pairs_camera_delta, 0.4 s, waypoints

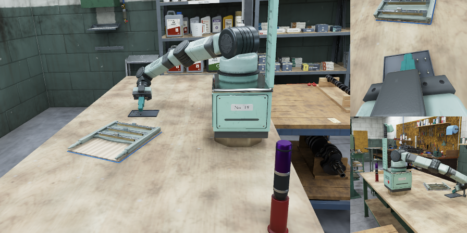R -176 -43 1618, -4 83 -56, -100 2 9, 0. Camera 1284, -5 -94 -33

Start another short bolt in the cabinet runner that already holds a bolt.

position x=+1 y=+10 z=+3 rotation rx=-0.2 ry=-0.1 rz=+0.0 grip=+3
